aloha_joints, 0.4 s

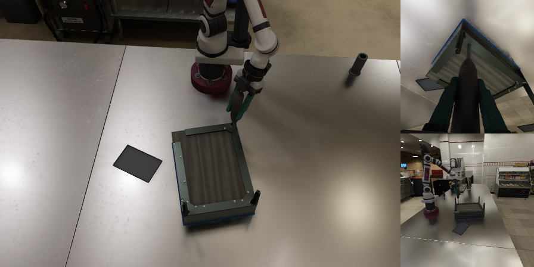R joints -33 5 124 -48 57 81, 320 89 212, 31 -29 -91, 67 74 0, 32. Camera 981 36 1108, -54 -5 -84, -8 100 0
[-0.575, 0.086, 2.169, -0.837, 1.002, 1.413, 0.40]

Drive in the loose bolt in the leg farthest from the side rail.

[-0.571, 0.089, 2.178, -0.832, 0.981, 1.426, 0.01]
